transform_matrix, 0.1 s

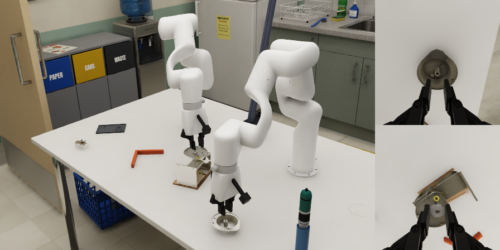R 392 45 162, -1 10 -100, 97 -25 -3, 29. L 560 349 91, 0 -2 -100, 99 -11 0, 24. Camera 1446 1161 953, -61 -67 -42, -73 69 -5
right matrix: 0.248 0.969 -0.005 0.392 0.964 -0.247 0.095 0.045 0.091 -0.029 -0.995 0.162; gripper: 0.029
left matrix: 0.109 0.994 0.000 0.560 0.994 -0.109 -0.020 0.349 -0.020 0.002 -1.000 0.091; gripper: 0.024

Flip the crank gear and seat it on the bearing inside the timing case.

right matrix: 0.165 0.986 0.001 0.389 0.986 -0.165 0.011 0.050 0.011 -0.001 -1.000 0.146; gripper: 0.000
left matrix: 0.115 0.993 0.000 0.560 0.993 -0.115 -0.001 0.351 -0.001 0.000 -1.000 0.081
